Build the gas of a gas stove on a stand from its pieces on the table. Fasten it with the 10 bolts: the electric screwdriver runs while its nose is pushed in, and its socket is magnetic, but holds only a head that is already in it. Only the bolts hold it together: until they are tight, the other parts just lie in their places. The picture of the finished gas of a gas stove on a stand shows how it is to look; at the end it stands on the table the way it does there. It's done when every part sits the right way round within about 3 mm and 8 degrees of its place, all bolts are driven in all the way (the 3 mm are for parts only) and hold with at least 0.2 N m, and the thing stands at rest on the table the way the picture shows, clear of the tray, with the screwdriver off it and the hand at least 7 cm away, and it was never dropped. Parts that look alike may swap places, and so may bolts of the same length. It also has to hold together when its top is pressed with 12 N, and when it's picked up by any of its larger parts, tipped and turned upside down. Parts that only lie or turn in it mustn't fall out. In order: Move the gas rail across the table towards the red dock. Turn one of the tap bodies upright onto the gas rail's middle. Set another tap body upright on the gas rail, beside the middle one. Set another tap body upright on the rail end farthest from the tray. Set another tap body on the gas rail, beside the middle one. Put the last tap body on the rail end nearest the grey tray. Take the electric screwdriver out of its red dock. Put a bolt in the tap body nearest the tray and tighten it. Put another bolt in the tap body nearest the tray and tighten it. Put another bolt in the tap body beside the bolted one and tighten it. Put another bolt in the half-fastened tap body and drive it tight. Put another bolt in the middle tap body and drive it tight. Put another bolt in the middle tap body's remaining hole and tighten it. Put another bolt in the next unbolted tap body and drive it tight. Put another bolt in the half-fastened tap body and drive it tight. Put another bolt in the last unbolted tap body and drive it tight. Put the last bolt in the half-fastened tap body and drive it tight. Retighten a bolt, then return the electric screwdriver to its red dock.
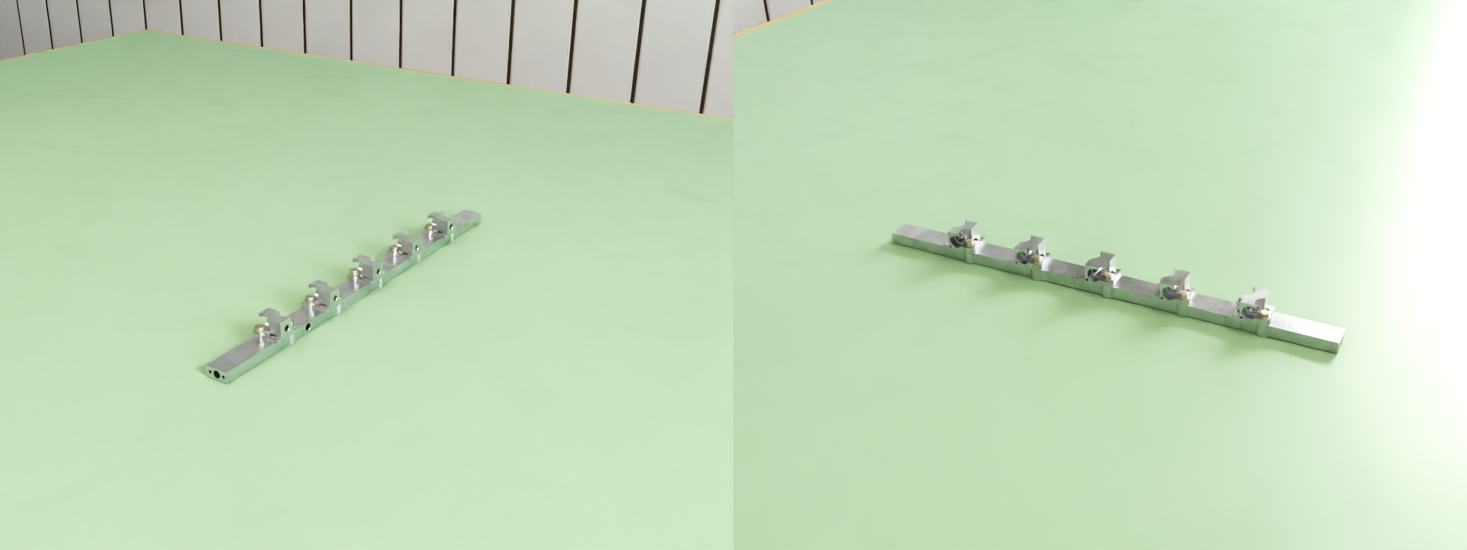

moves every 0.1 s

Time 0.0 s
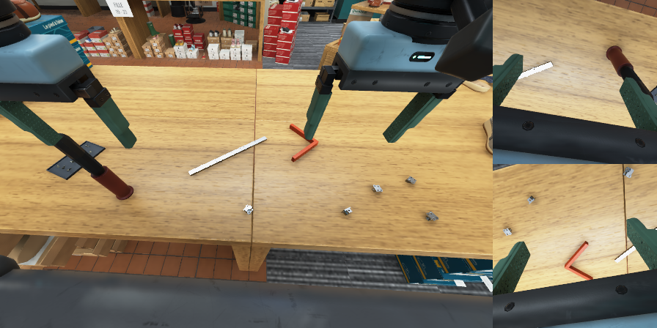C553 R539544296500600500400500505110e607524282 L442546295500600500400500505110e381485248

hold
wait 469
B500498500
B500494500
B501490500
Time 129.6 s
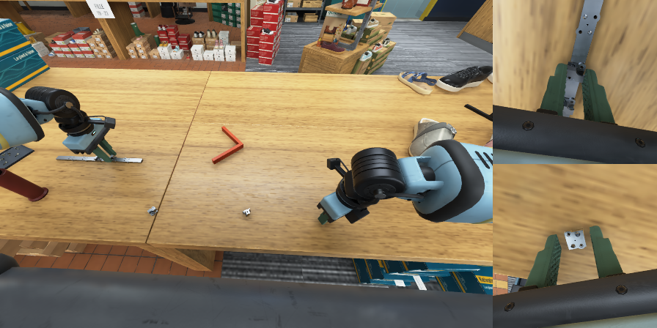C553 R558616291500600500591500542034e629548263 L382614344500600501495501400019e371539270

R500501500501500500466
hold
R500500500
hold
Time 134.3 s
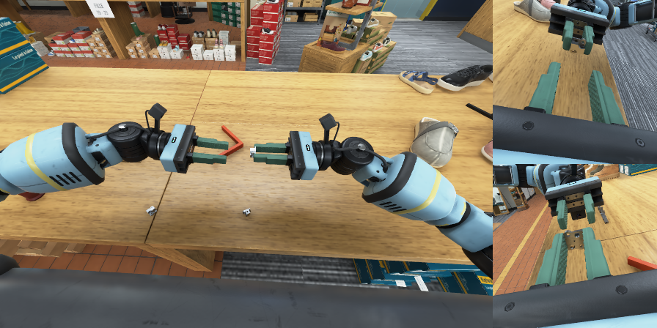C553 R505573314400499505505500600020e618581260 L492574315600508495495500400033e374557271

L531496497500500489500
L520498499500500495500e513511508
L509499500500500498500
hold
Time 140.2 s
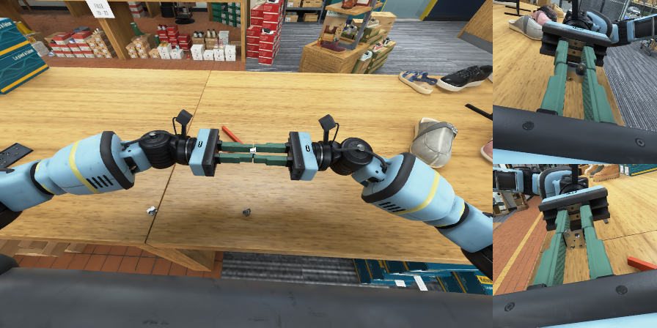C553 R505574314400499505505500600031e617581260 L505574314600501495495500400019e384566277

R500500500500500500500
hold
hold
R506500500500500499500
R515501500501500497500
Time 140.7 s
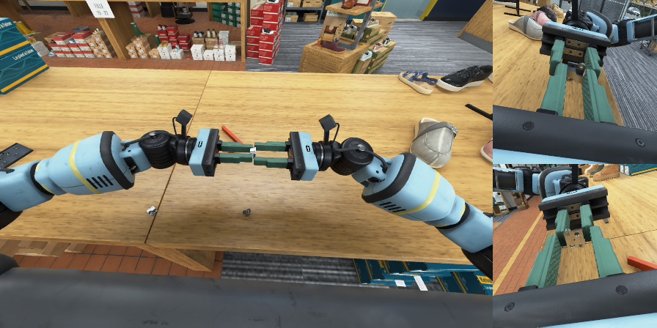C553 R506574314400500505505500600035e618581259 L505574314600500495495500400019e384566277

R522503499503500489503
R526507497505499479497
R518512493505498473500 L494502501500500503500
R505517489505498471495 L485504504500500506500
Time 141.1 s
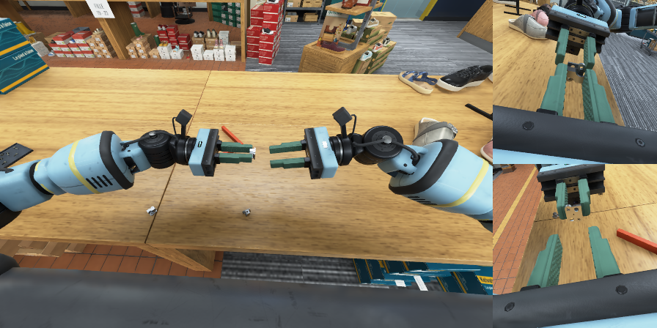C553 R515577312404526504502493600032e626567259 L504574314600502495495500400019e383565277

R495521486506497470500 L472508507501500511500
R489522484506496470500 L462512510501500516500e481465492
R486523484505495470500 L456514512501500518500
R485524483504495470500 L452515514501500519500
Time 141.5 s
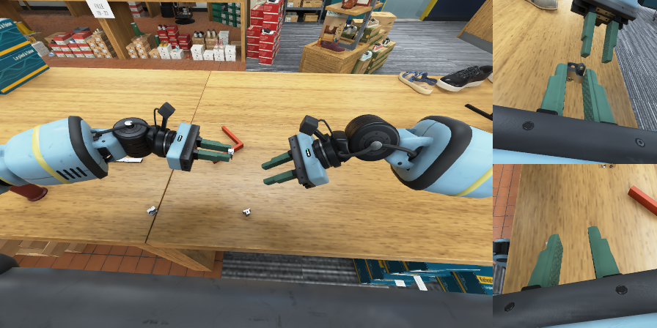C553 R511587305424565503491485599031e622552270 L488579318597523495495500400019e375552274

R485524483504495470500e462474537 L451516515500500520500
R484523484504494470497 L452514515501500520500e491473492
R484523485503493471507 L451513514501500520500
R485523485501493471500 L449513513501500520500
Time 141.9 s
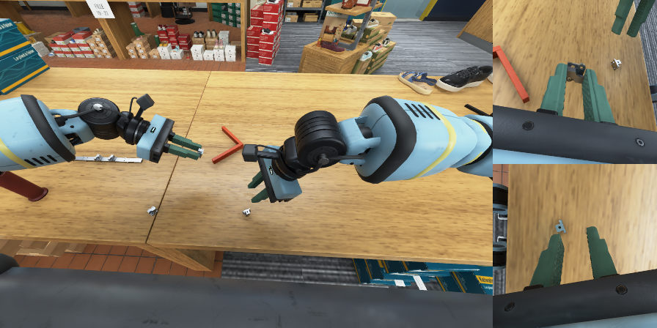C553 R504598298460592502476487596028e602542286 L467586325586550496495500400019e370542269

R490523486500493472500 L448513512501500520500
R495523490500493474500 L449513512501500520500
R499520495500495481500e459494511 L450513513501500520500e499487498
R501516498500497490503 L451513514501501520500
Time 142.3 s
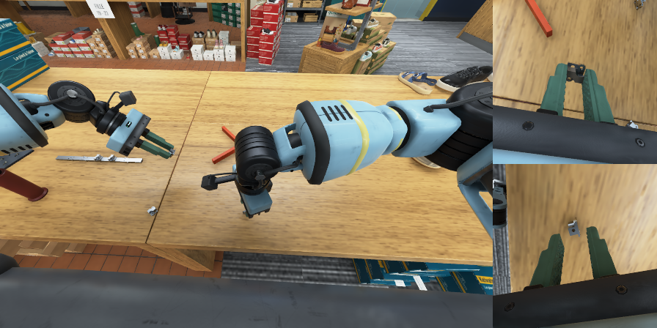C553 R501607294496600500464499593028e580538294 L444591330568573497496500400019e368536266

R502510499500499496500 L451512515501501520500
R501504499500500499496 L450512515501500520500
L449512514501500520500e503491504
L450512514501500520500
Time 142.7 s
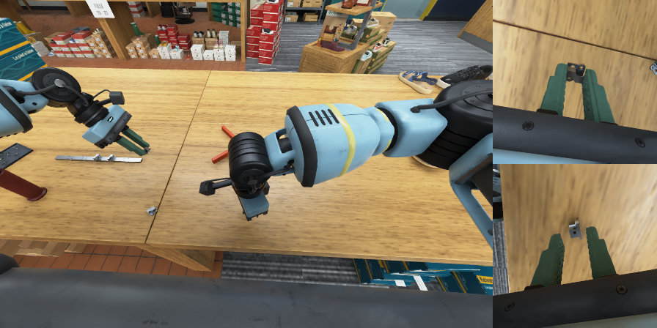C553 R502610294500600500463500593027e577538295 L421596336543590498496500400019e369533267

L451513514502500520500
L451516512501501521500
L457520510501501521500e507496508
L468525508502500520500
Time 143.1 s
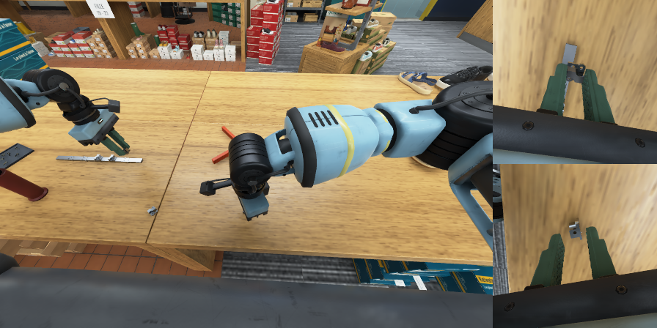C553 R502611294500600500463500593027e577538295 L400604341514599499496500400019e371532270

L481525505501500515500
L493522502500501508500
L500513501
hold
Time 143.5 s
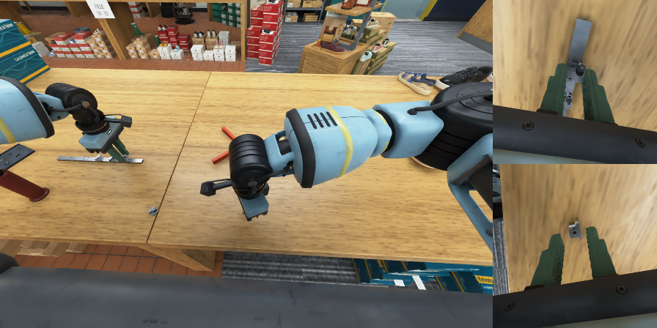C553 R502611294499600500463500593027e577539295 L395613343499600500495500400019e373534273

hold
hold
hold
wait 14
L499502501
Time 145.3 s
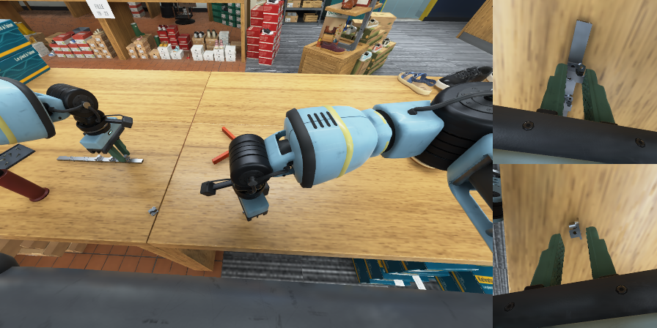C553 R502611294499600500463500593027e577539295 L395613343500600500495500400019e373534273

L499505502500499500500
L499505502
L499503501
L500502501
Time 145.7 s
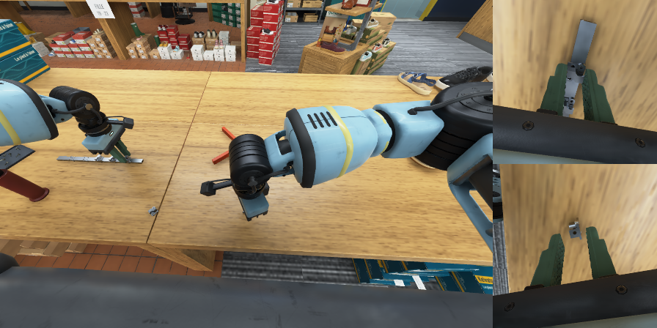C553 R502611294499600500463500593027e577539295 L394615343500600500496500400019e374535274

L500502501
L500502501
L500502500
hold
hold
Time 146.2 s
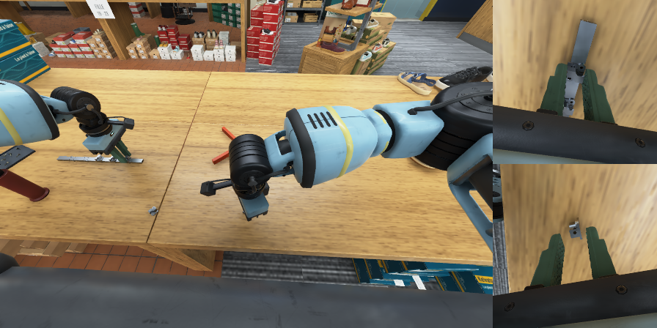C553 R502611294499600500463500593027e577539295 L394615344500600500496500400019e374535274

hold
hold
hold
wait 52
R500502500
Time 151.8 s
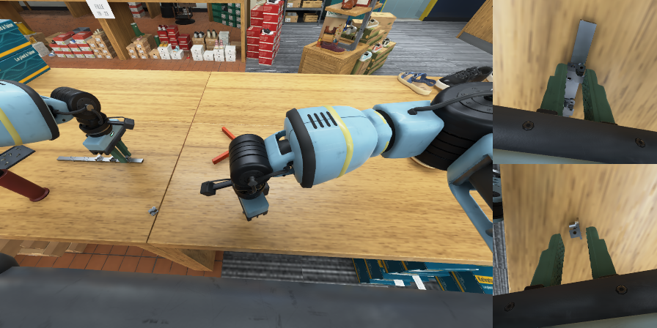C553 R502611294499600500463500593027e577539295 L394615344500600500496500400019e374535274

R499508500
R499512500
R499511500
R499507500
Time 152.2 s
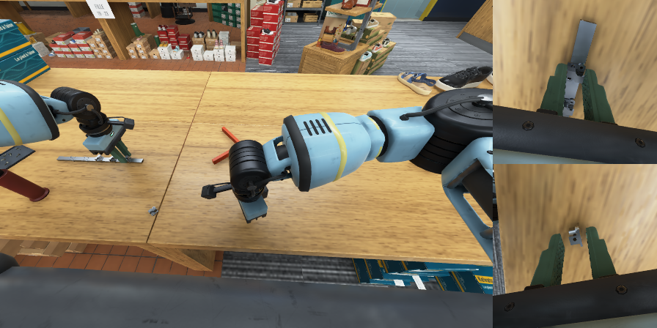C553 R501615294499600500463500593027e577541295 L394615344500600500496500400019e374535274

R500503500
hold
R500500500500500500474
hold
